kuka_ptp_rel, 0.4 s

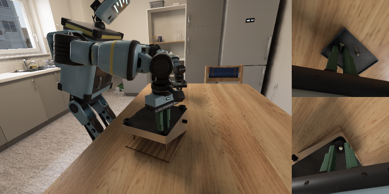R joints 113 54 -104 63 -83 78 -137, 574 -491 150, 0 0 -100, -57 -82 0, 20. L joints 104 23 -113 65 95 -63 -37, 587 196 16, 0 0 -100, -98 -20 0, 12. Torso joints 446. Base. Camera 652 -931 419, -27 90 -34, 96 27 -7

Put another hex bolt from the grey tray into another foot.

R: PTP_REL {A1 -0.10, A2 -0.09, A3 0.01, A4 -0.13, A5 0.01, A6 -0.06, A7 -0.05}
L: PTP_REL {A1 -0.23, A2 -0.14, A3 0.06, A4 -0.38, A5 0.02, A6 0.07, A7 -0.21}
L: GRIP(0.0)
